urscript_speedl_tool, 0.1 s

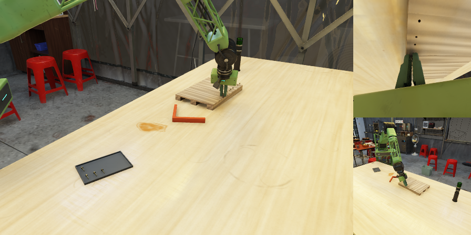R 220 479 1164, 9 93 36, -96 -1 28, 6. Base. Camera 506, 0 45 89, 100 0 0

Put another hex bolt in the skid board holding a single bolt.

speedl(in_tool([0.000, 0.000, 0.000, 0.00, 0.00, 0.00]), a=5)
rq_move(204)
set_base([0.000, 0.000, 0.00])
